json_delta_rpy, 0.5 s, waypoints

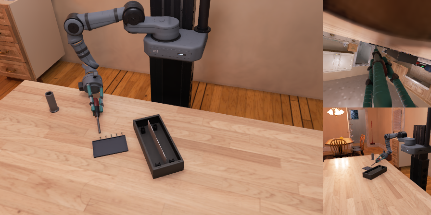R 430 -249 44, 83 47 -30, -47 32 -82, 32. Base. Camera 1294 323 886, -74 -21 -64, -27 96 -1

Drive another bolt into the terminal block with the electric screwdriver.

{"arm": {"position": {"x": 14.2, "y": 7.8, "z": -4.2}, "rotation": {"roll": 0.7, "pitch": 0.2, "yaw": 0.0}, "grip": 0.00}, "base": {"forward": 0.0, "left": 0.1, "turn_left": 0.0}}
